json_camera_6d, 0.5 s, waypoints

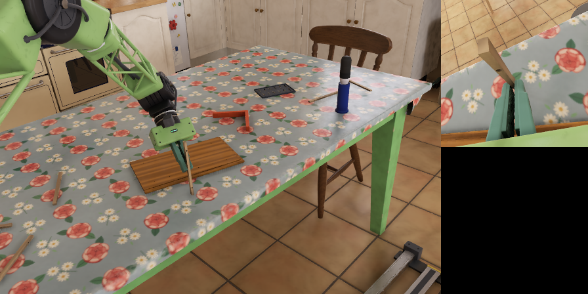R -83 66 1024, 40 90 -18, -87 31 -39, 4. Base. Camera 633, -7 -86 -50
{"arm": {"position": [-0.083, 0.066, 1.024], "rotation": [0.289, -0.316, -0.904, -0.868, 0.311, -0.387], "gripper": 0.004}, "base": [0.000, 0.000, 0.000]}

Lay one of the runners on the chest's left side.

{"arm": {"position": [-0.085, 0.044, 1.012], "rotation": [0.290, -0.303, -0.908, -0.873, 0.306, -0.381], "gripper": 0.000}, "base": [0.000, 0.000, 0.000]}
